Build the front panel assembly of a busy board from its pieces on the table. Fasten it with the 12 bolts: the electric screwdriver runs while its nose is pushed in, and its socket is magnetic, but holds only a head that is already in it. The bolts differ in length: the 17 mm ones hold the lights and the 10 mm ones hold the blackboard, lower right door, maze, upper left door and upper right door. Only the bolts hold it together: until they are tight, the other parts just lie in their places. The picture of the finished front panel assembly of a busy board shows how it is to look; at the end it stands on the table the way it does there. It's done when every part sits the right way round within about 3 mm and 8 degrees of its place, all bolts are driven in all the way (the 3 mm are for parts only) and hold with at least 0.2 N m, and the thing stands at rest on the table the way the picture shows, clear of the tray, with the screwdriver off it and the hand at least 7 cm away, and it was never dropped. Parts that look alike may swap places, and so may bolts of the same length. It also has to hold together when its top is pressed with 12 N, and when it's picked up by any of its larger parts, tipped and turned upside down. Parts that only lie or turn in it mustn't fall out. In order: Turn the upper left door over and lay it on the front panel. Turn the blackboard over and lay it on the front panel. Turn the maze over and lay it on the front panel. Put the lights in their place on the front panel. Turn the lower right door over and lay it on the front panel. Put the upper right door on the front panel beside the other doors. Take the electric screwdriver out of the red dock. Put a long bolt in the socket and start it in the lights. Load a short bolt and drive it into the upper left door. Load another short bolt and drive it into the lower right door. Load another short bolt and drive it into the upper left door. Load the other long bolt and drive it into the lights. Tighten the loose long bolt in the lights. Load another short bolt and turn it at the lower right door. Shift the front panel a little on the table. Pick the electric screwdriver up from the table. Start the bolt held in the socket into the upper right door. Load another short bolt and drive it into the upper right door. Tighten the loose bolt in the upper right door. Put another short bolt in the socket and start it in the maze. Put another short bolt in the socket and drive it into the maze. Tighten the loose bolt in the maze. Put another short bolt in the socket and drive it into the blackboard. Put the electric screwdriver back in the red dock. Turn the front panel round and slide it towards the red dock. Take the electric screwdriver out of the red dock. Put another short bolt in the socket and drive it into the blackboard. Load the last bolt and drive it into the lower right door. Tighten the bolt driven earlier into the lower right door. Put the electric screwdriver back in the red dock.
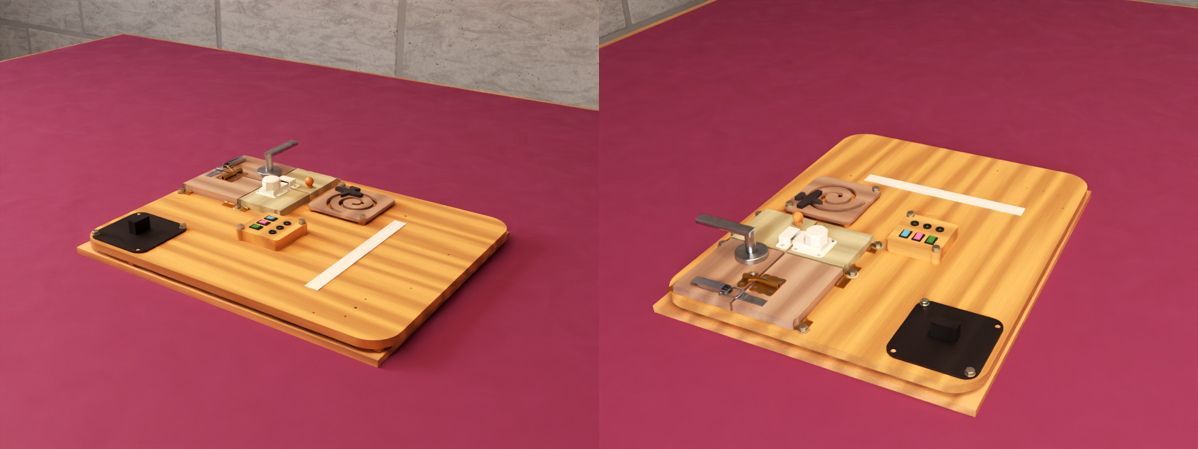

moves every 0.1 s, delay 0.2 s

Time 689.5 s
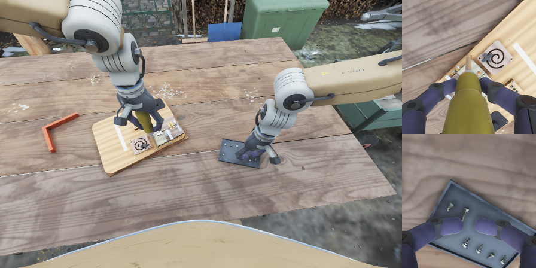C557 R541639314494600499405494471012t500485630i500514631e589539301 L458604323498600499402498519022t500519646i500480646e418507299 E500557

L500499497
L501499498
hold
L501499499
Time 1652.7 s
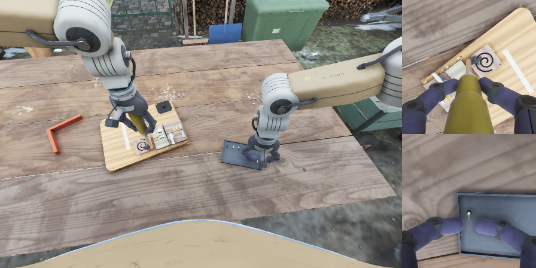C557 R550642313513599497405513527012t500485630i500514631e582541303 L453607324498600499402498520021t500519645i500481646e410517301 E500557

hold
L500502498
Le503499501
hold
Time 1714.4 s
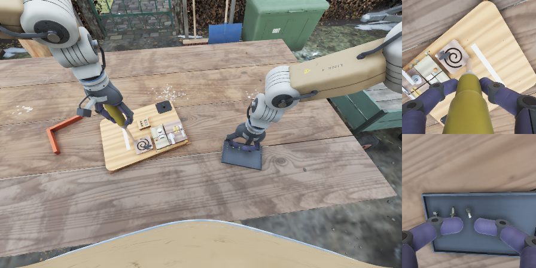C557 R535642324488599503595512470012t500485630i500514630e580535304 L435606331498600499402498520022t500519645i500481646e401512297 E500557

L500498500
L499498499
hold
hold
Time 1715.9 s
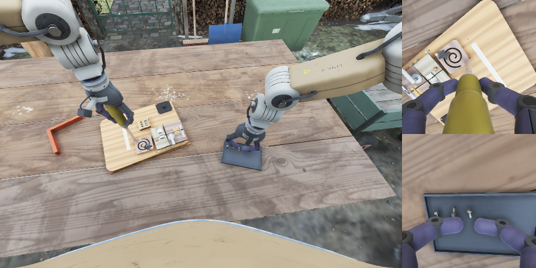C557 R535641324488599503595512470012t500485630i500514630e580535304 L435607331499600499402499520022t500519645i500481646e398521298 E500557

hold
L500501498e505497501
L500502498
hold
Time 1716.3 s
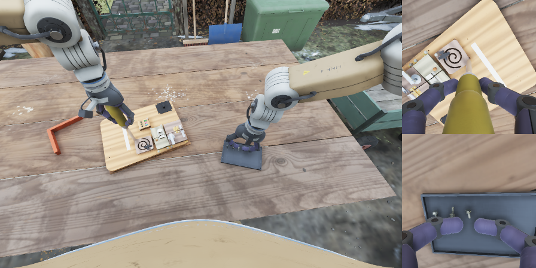C557 R535642324488599503595512470012t500485630i500514630e580535304 L435608332499600500402499520022t500519645i500481646e399519298 E500557

hold
hold
hold
hold
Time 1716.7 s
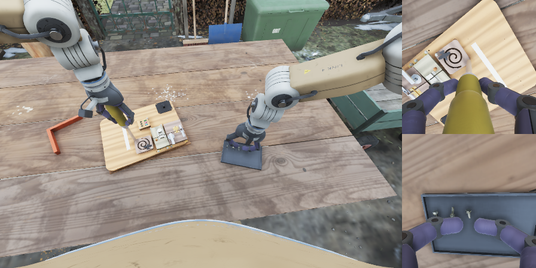C557 R535642324488599503595512470012t500485630i500514630e580535304 L435608332499600499402499520022t500519645i500481646e399518298 E500557

hold
hold
hold
hold
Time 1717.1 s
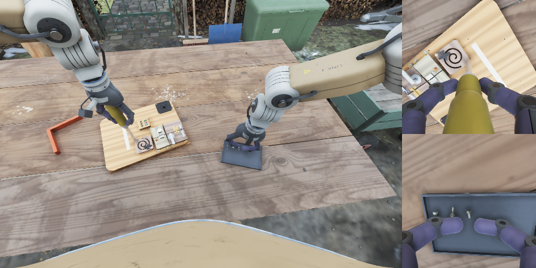C557 R535642324488599503595512470012t500485630i500514630e580535304 L435608332499600499402499520022t500519645i500481646e399518298 E500557

hold
hold
hold
L500499498
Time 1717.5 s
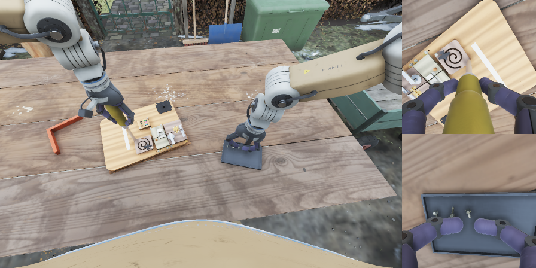C557 R535642324488599503595512470012t500485630i500514630e580535304 L435608332499600499402499520022t500519645i500481646e399518298 E500557

L500498498
L499498498
L499498498
hold
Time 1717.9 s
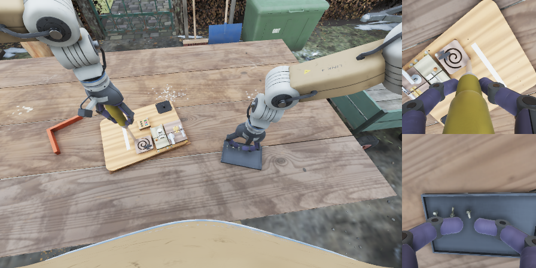C557 R535642324488599503595512470012t500485630i500514630e580535304 L435607332499600499402499520022t500519645i500481646e399518298 E500557

hold
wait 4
L500498498
hold
Li500542473
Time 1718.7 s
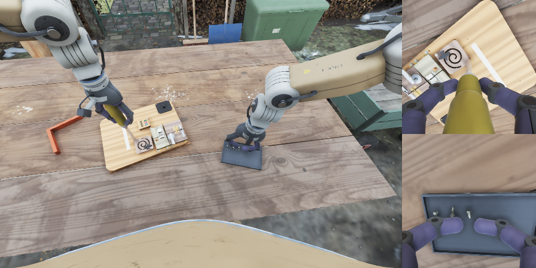C557 R535642324488599503595512470012t500485630i500514630e580535304 L435607331499600499402499520022t500519645i500481646e399518298 E500557

L501498498
hold
hold
hold
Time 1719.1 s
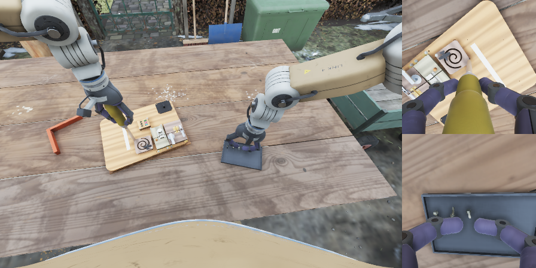C557 R535642324488599503595512470012t500485630i500514630e580535304 L435607331498600499402499520022t500519645i500481646e399518297 E500557

hold
hold
hold
hold
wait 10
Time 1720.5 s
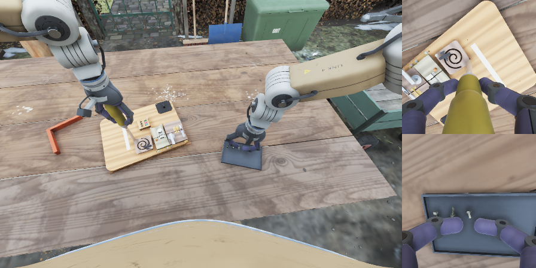C557 R535642324488599503595512470012t500485630i500514630e580535304 L435607331498600499402499520021t500519645i500481646e399518298 E500557

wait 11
L500498498
L500499495
L500499495
Li500542474
hold
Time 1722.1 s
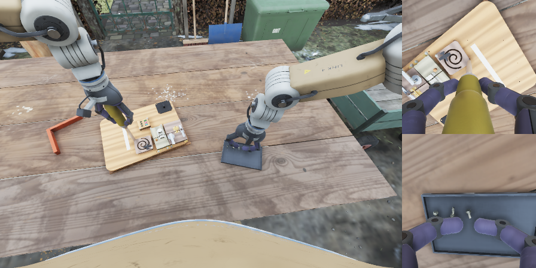C557 R535642324488599503595512470012t500485630i500514630e580535304 L435607331498600499402499520021t500519645i500481646e398518297 E500557

L499499498
hold
L500498497
L500499497
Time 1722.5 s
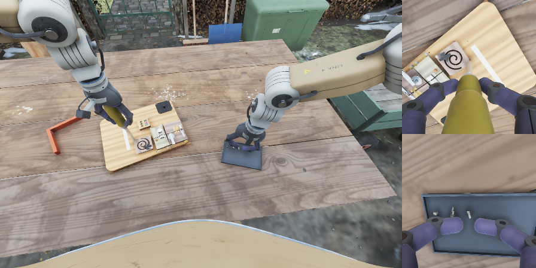C557 R535642324488599503595512470012t500485630i500514630e580535304 L435607330499600499402499520021t500519645i500481646e398518297 E500557

L501499497
hold
L502499498
L502499499
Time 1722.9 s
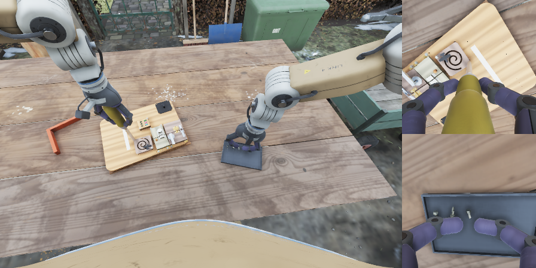C557 R535642324488599503595512470012t500485630i500514630e580535304 L435607330499600499402499520021t500519645i500481646e398518297 E500557

L501499500
hold
L500498499
L499498499
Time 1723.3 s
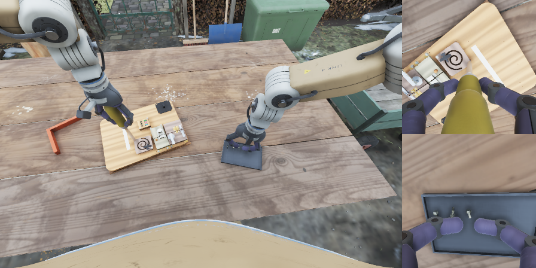C557 R535642324488599503595512470012t500485630i500514630e580535304 L435607330498600499402498520021t500519645i500481646e398518297 E500557

L499499498
hold
hold
hold
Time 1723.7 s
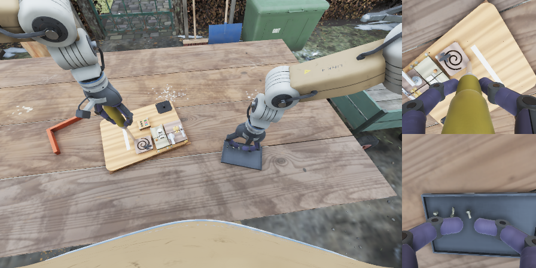C557 R535642324488599503595512470012t500485630i500514630e580535304 L435607330498600499402499520021t500519645i500481646e398518297 E500557

hold
hold
Le496530505
hold
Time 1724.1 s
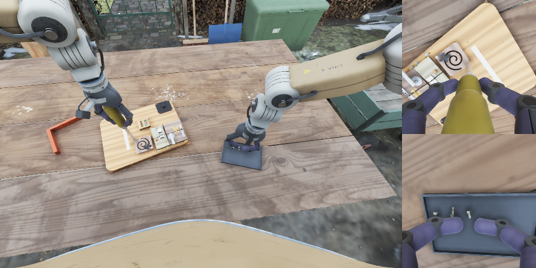C557 R535642324488599503595512470012t500485630i500514630e580535304 L435607330498600499402499520021t500519645i500481646e398518297 E500557

hold
L501500498
Le504497501
L501501498
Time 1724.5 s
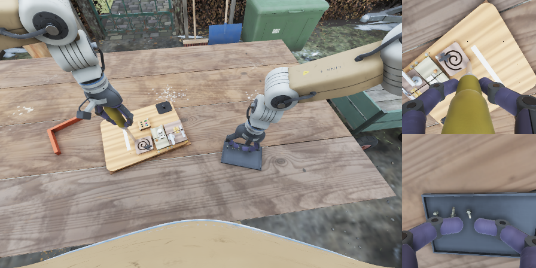C557 R535643324488599503595512470012t500485630i500514630e580536304 L435608330499600499402499520021t500519645i500481646e396526298 E500557

L500501499e503496501
L500502499
L500503498e504496501
hold
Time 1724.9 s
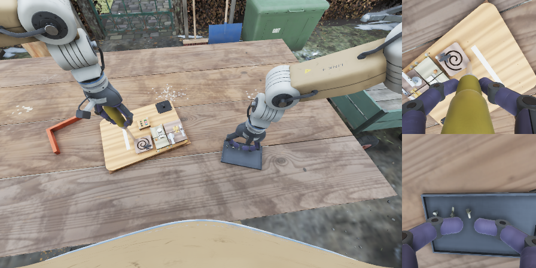C557 R535642324488599503595512470012t500485630i500514630e580535304 L435607330498600499402499520021t500519645i500481646e397524298 E500557

L500502498
hold
hold
hold
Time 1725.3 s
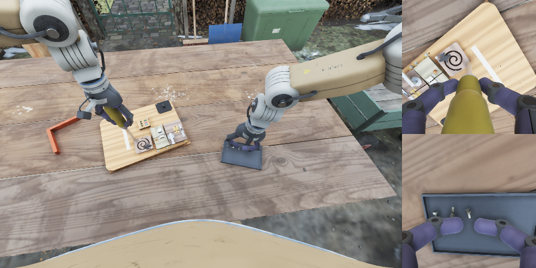C557 R535642324488599503595512470012t500485630i500514630e580535304 L435608330498600499402499520021t500519645i500481646e397522298 E500557

hold
hold
hold
hold
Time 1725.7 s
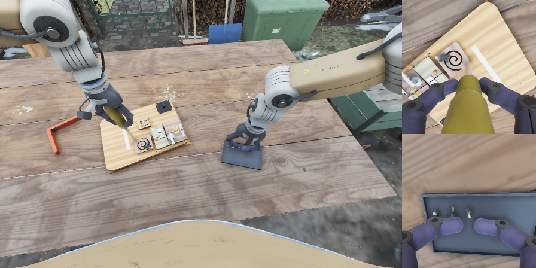C557 R535642324488599503595512470012t500485630i500514630e580535304 L435608330499600499402499520021t500519645i500481646e397522298 E500557

hold
hold
hold
hold
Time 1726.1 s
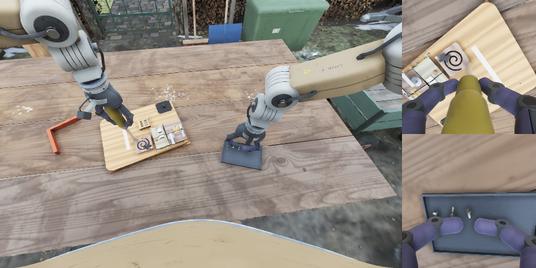C557 R535642324488599503595512470012t500485630i500514630e580535304 L435608330499600499402499520021t500519645i500481646e397522298 E500557

L500501498e504498501
L500499498
L500498499e504494501
L500498499
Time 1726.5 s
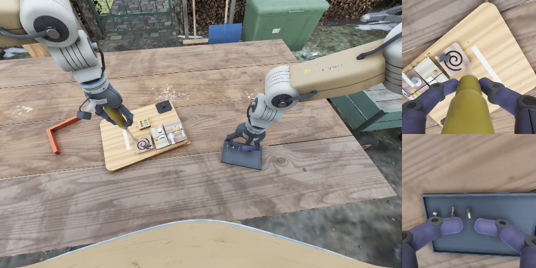C557 R535642324488599503595512470012t500485630i500514630e580535304 L435608330499600499402499520021t500519645i500481646e397522298 E500557

hold
Le503498501
hold
hold
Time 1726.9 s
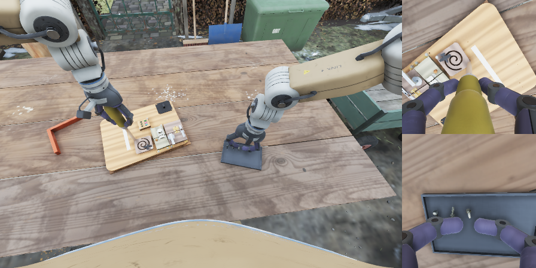C557 R535642324488599503595512470012t500485630i500514630e580535304 L435607330498600499402499520021t500519645i500481646e398520298 E500557

hold
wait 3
Le504497501
hold
L500501498e504497501
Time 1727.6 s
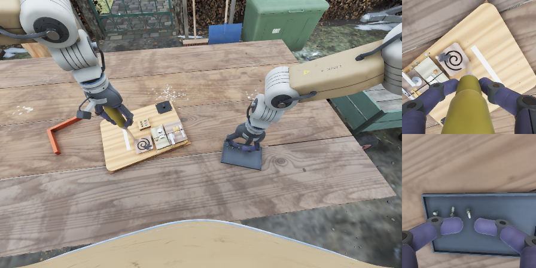C557 R535642324488599503595512470012t500485630i500514630e580535304 L435607330498600499402499520021t500519645i500481646e398519298 E500557

L500502498
L500502499
L501503499
hold
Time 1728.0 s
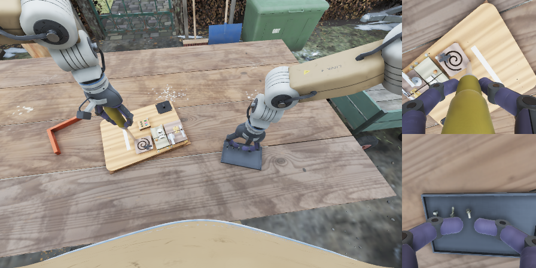C557 R535642324488599503595512470012t500485630i500514630e580535304 L435608330498600499402499520021t500519645i500481646e398517297 E500557

L500502498
hold
hold
hold
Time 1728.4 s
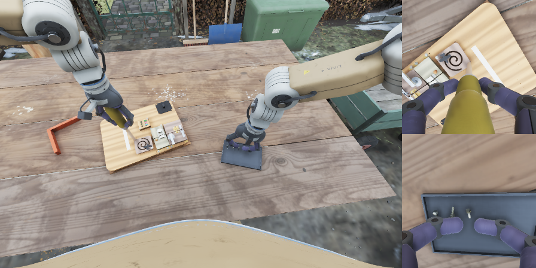C557 R535642324488599503595512470012t500485630i500514630e580535304 L435608330498600499402499520021t500519645i500481646e398518298 E500557

hold
hold
hold
hold
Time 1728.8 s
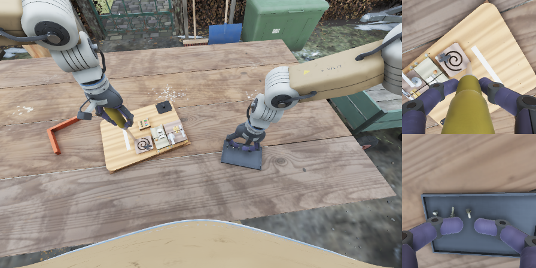C557 R535642324488599503595512470012t500485630i500514630e580535304 L435608330498600499402499520021t500519645i500481646e398518298 E500557

hold
hold
hold
hold
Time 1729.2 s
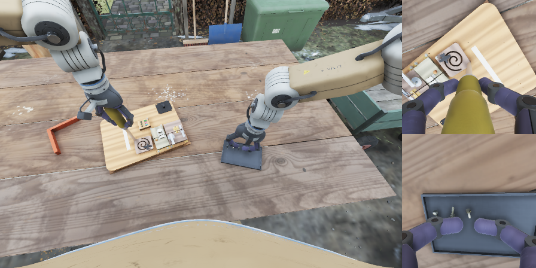C557 R535642324488599503595512470012t500485630i500514630e580535304 L435608330498600499402499520021t500519645i500481646e398518298 E500557

L500500499
L500498499
L500498499
L501498499
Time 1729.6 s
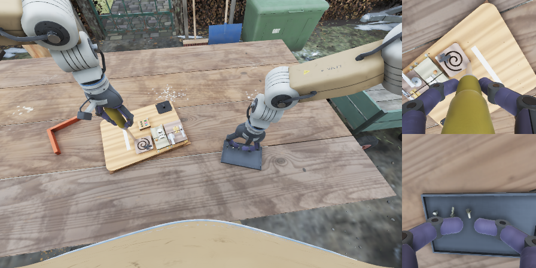C557 R535642324488599503595512470012t500485630i500514630e580535304 L435608330498600499402499520021t500519645i500481646e398518298 E500557

hold
hold
hold
hold
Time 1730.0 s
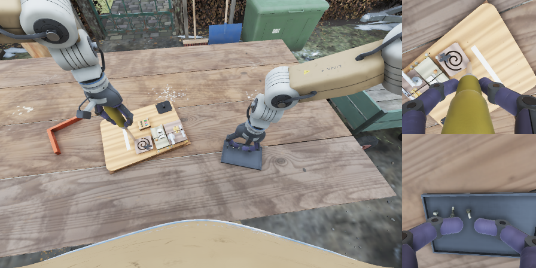C557 R535642324488599503595512470012t500485630i500514630e580535304 L435607330498600499402499520021t500519645i500481646e399517297 E500557

hold
hold
hold
hold
L500498499
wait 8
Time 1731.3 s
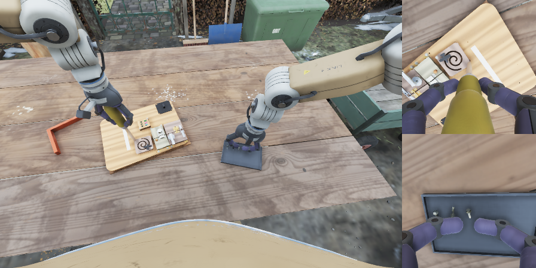C557 R535642324488599503595512470012t500485630i500514630e580535304 L435607330498600499402499520021t500519645i500481646e399517297 E500557

hold
hold
hold
hold
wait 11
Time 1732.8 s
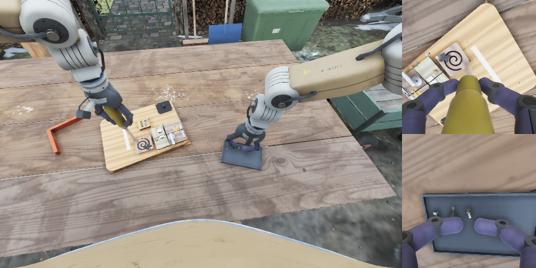C557 R535642324488599503595512470012t500485630i500514630e580535304 L435607330498600499402499520021t500519645i500481646e399517297 E500557

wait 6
L501499498
L501499496
L500498494
hold
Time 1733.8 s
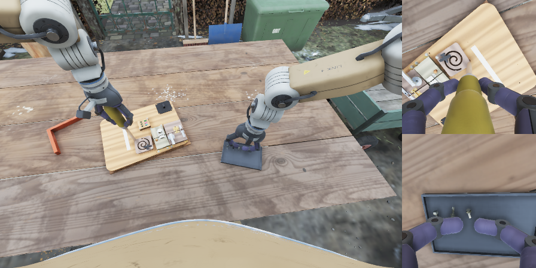C557 R535642324488599503595512470012t500485630i500514630e580535304 L435607330498600499402499520021t500519645i500481646e399517297 E500557

L500499498
L499499499
L499499498
L499499497
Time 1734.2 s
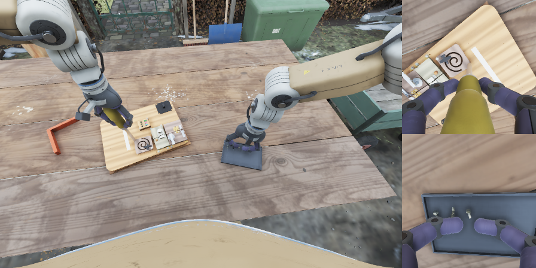C557 R535642324488599503595512470012t500485630i500514630e580535304 L435607329498600499402499520021t500519645i500481646e398517297 E500557

L500499496
L501499496
L502499497
L502499498
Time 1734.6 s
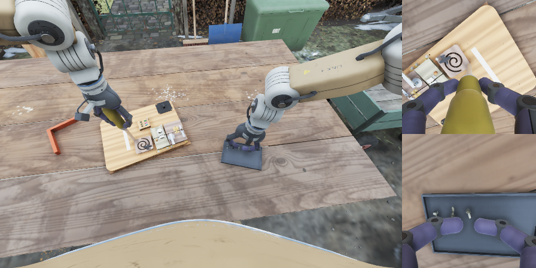C557 R535642324488599503595512470012t500485630i500514630e580535304 L434607329499600499402499520021t500519645i500481646e397517297 E500557

L502499499
L501499500
hold
L500499499
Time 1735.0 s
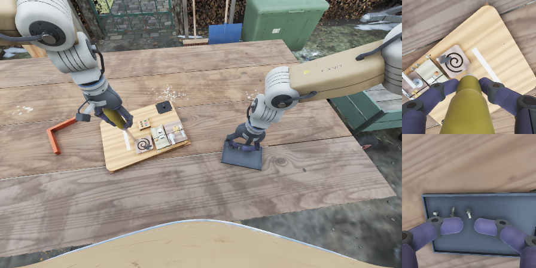C557 R535642324488599503595512470012t500485630i500514630e580535304 L435607329498600500402498520021t500519645i500481646e398517297 E500557

L499499499
hold
L500499498
hold
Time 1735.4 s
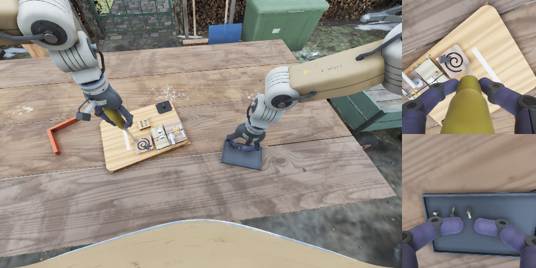C557 R535642324488599503595512470012t500485630i500514630e580535304 L435607329498600499402498520021t500519645i500481646e398517297 E500557

hold
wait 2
Le495533505
hold
hold
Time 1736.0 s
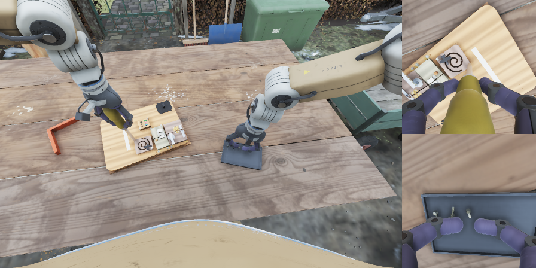C557 R535642324488599503595512470012t500485630i500514630e580535304 L435607329498600499402499520021t500519645i500481646e398517297 E500557

hold
L500500498e504497501
L500501498
L500501498e504496501
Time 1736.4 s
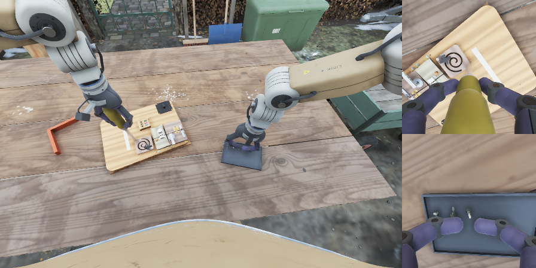C557 R535642324488599503595512470012t500485630i500514630e580535304 L435607329499600499402499520021t500519645i500481646e396525298 E500557

L500502498
Le505496502
L500503498
L500503498e504497502
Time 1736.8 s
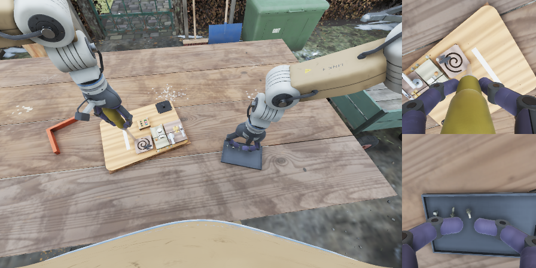C557 R535641324488599503595512470012t500485630i500514630e580535304 L435607329499600499402499520021t500519645i500481646e396523297 E500557

hold
hold
hold
hold
